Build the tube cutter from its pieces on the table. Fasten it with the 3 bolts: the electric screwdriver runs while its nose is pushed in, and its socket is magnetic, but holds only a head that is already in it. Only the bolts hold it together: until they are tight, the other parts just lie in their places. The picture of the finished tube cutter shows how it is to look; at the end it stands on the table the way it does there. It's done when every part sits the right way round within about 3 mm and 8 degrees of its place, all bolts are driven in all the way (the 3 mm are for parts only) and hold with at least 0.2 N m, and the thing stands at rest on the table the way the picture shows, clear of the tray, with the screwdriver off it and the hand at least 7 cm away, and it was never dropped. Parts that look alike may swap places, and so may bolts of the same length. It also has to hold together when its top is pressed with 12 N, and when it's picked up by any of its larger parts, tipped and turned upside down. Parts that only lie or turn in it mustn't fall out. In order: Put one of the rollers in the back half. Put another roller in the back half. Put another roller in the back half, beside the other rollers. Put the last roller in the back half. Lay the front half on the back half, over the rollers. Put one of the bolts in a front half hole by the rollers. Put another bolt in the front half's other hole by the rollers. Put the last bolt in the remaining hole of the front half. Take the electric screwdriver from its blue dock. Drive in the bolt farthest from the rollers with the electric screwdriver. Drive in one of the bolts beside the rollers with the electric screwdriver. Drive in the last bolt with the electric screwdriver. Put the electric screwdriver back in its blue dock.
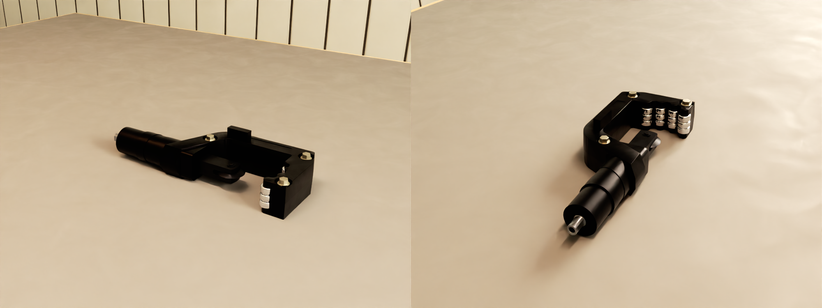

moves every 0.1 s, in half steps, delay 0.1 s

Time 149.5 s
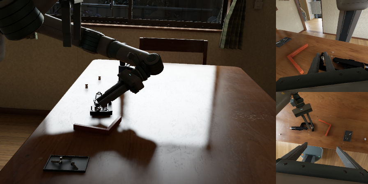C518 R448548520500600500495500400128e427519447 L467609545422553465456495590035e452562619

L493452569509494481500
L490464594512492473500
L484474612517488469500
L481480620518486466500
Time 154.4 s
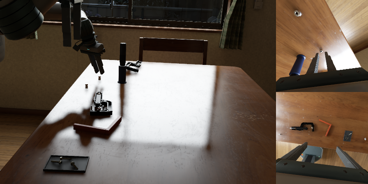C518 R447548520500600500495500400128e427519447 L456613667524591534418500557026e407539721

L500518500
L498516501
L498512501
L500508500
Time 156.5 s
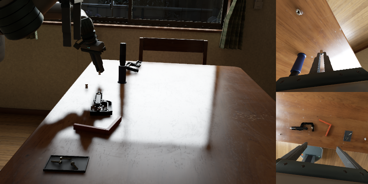C518 R447548520500600500495500400128e427519447 L457611667524591534418501557014e407538721

L499498498
hold
hold
hold
hold
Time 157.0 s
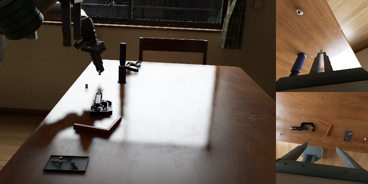C518 R447548520500600500495500400128e427519447 L457610667524591534418501557013e407538721

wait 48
L497496499
L497488499
L498478496
L499464492500498500500e510480493
L498454486501494502500
L498452466501486502500
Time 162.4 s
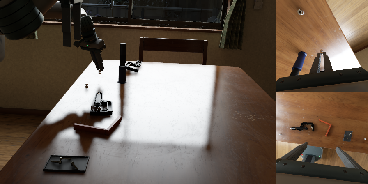C518 R447548520500600500495500400128e427519447 L457607667524591534418501557013e407537721

L500460445501476502500
L503470418500468500500e595468423
Re501504502 L504478400500460500500e607442402
L503480389500456500500e608418384
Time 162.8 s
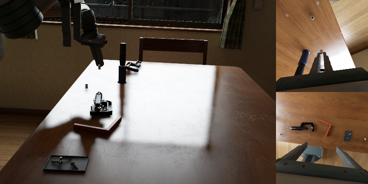C518 R447548520500600500495500400128e427518447 L457600658519591536411501546013e418533714

L502482387500454500500e598414375
L507478387500454500500e584430375
L506480386498454501500e574444377
L500484388498454501500e563454380
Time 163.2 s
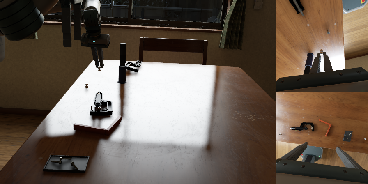C518 R448548520500600500495500400128e427519448 L458597639509591540402501520013e436518692

L497484390498456501500
L495486391498456501500
L496488388498456501500e539496395
L500492386499454498500
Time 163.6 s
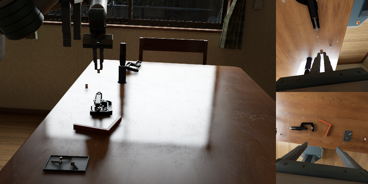C518 R447548520500600500495500400128e427519447 L459595619497591541400500492013e446512672

L499498384499454498500
L500504386499454498500
L501508390498456501500
L504512391497456499500
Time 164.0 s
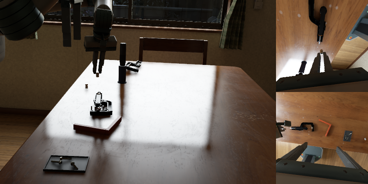C518 R447548520500600500495500400128e427519447 L459594598486591538407500464013e452513653

L504514391497456499500
L501516390499454498500
L499512391499454498500
L499510391497454499500
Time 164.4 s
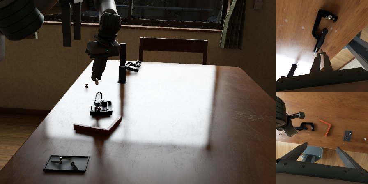C518 R447548520500600500495500400128e427519447 L460597578475592532420500439013e455517637

L498510393497456499500
L498514398497458499500e497520420
L499520404499460498500
L500532421499466498500
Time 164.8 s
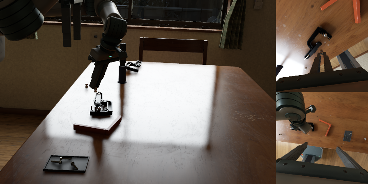C518 R447548519500600500495500400128e427519447 L460599559468592524440500420013e455521622

L501540443499476498500
L501538469497486499500
L501532487
L501518497
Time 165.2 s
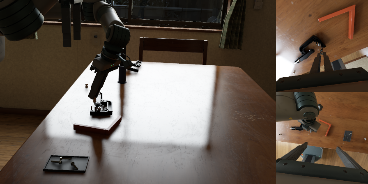C518 R447548519500600500495500400128e427519448 L460606547465592518454500411013e454526613

hold
hold
hold
hold
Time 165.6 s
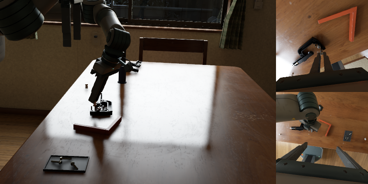C518 R447548519500600500495500400128e427519447 L461608546465592517455499411013e454528613

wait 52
L498500501
L499502503
L501504502500498500500
L500502500
hold
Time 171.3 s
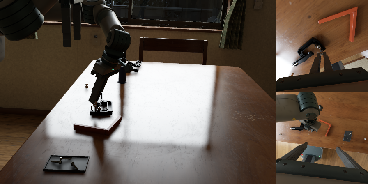C518 R447548519500600500495500400128e427519447 L461609546465592517456499410013e454528613

L496500500
hold
L495500502
L495500504
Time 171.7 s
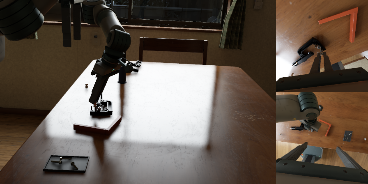C518 R447548520500600500495500400128e427519447 L461609546465592517456500410013e454528612

hold
L497500503500500500500
L499500503
L498500501
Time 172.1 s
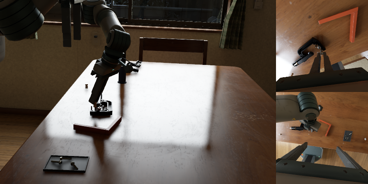C518 R448548519500600500495500400128e427519447 L461609546465592517456499410013e454528613

L496502500
hold
L494502501
hold
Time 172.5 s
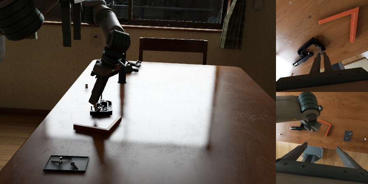C518 R448548520500600500495500400128e427519447 L461610546465592517456500410013e454529612

L496502502
L498504501
L500506500
L500508500
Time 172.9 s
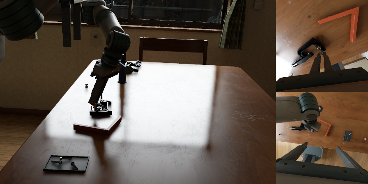C518 R447548520500600500495500400128e427519447 L461611546465592517456500410013e454529612

L498510501
L498512501
L498512501
L498510501
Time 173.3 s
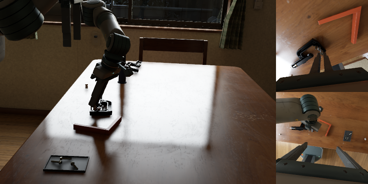C518 R447548520500600500495500400128e427519447 L461613546465592517456500410013e454530612

L498510501
L497510499
L497510499
hold
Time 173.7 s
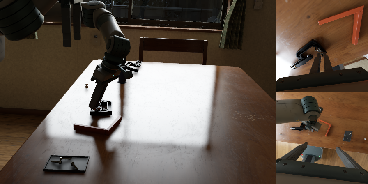C518 R447548520500600500495500400128e427519447 L461615546465592517456500410013e454532612

L497504499
hold
hold
hold
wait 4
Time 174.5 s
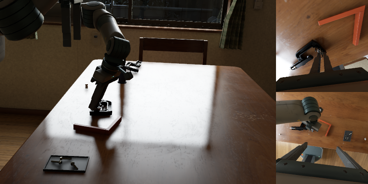C518 R447548520500600500495500400128e427519447 L461616546465592517456500410013e454532611

L497498499
L498496501
L498494501497500499514
L498494501497500499505
hold
L497496503500500500500
L499498503
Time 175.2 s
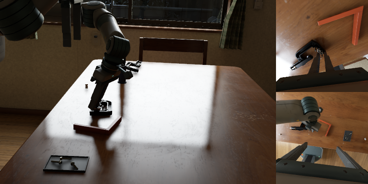C518 R447548519500600500495500400128e427519447 L461615546465592517456499410018e454532612

hold
hold
hold
L496498502
hold
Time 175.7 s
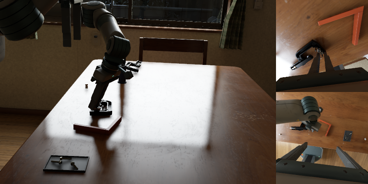C518 R447548519500600500495500400128e427519447 L461615546465592517456500410018e454532612

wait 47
L498492501
L496484502
L496466502
L499450503
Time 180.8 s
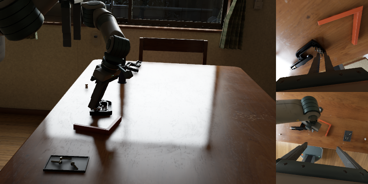C518 R448548519500600500495500400128e427519447 L461614546465592517456499410018e454531612

L499438512500504500518
L494438525501508502500
L484446549502518505500
L477460576506526508500
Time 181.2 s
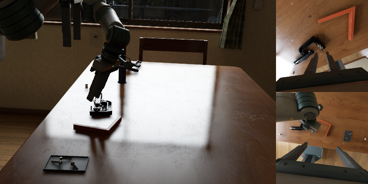C518 R447548519500600500495500400128e427519447 L460605547465592517454500411036e454526614

L473472597507536510500
L473478611509540509500
L473480615509542509500
L475482616511544510500e498466554
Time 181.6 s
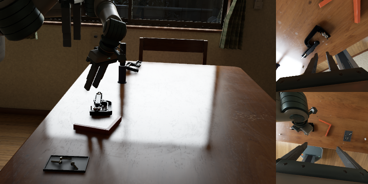C518 R448548520500600500495500400128e427519447 L456599562465590527438500422036e455521624

L475486616511544510500e494454546
L476488618513544510500
L474494619512544508500e491458548
L475498621514544507500e489456544
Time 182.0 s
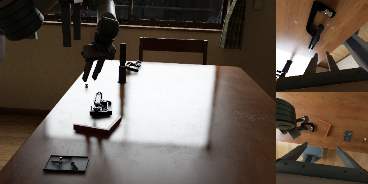C518 R447548519500600500495500400128e427519447 L452597583470586542419500441036e454514634

L476504618514544507500
L475510616514544507500
L474516614513542505500e492494552
L472516613512542503500
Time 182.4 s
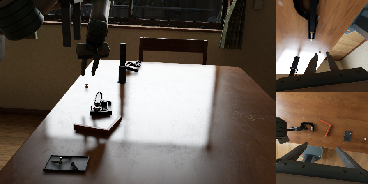C518 R447548520500600500495500400128e427519447 L448597604480581556406501465036e453508643

L471522603512538501500
L474534584510532502500
L480548559507522501500
L489558534
